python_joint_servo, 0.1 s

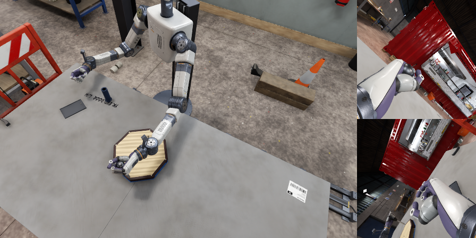R joints 25 19 -15 82 114 -35 14, 656 -95 191, 8 97 22, 100 -8 1, 6, tips 18 32 106, 18 62 108, 6 43 74, -10 40 66, -21 39 59. L joints 41 35 7 50 108 -22 0, 768 547 241, 84 -54 5, -53 -83 -14, 0, tips 36 -63 102, 20 -36 71, 5 -34 70, -9 -30 66, -22 -28 65. Torso joints 631. Base. Camera 703 923 1048, -36 -40 -84, -79 61 5
right.servo_j([0.436, 0.324, -0.262, 1.427, 1.991, -0.613, 0.238])
right.gripper.move(0.006)
right.move_thumb(0.018, 0.032, 0.106)
right.move_index(0.018, 0.062, 0.108)
right.move_middle(0.006, 0.043, 0.074)
right.move_ring(-0.010, 0.040, 0.066)
right.move_little(-0.021, 0.039, 0.059)
left.servo_j([0.716, 0.603, 0.120, 0.878, 1.892, -0.389, 0.008])
left.gripper.move(0.000)
left.move_thumb(0.036, -0.063, 0.102)
left.move_index(0.020, -0.036, 0.071)
left.move_middle(0.005, -0.034, 0.070)
left.move_ring(-0.009, -0.030, 0.066)
left.move_little(-0.022, -0.028, 0.065)
torso.move(0.631)
base.move(0.000, 0.000, 0.000)

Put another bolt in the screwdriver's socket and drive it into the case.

right.gripper.move(0.005)
right.move_index(0.019, 0.062, 0.108)
right.move_little(-0.022, 0.039, 0.060)
left.servo_j([0.714, 0.607, 0.114, 0.887, 1.887, -0.382, 0.023])
left.move_thumb(0.034, -0.066, 0.101)
left.move_index(0.022, -0.044, 0.056)
left.move_middle(0.005, -0.045, 0.056)
left.move_ring(-0.011, -0.041, 0.056)
left.move_little(-0.023, -0.041, 0.047)
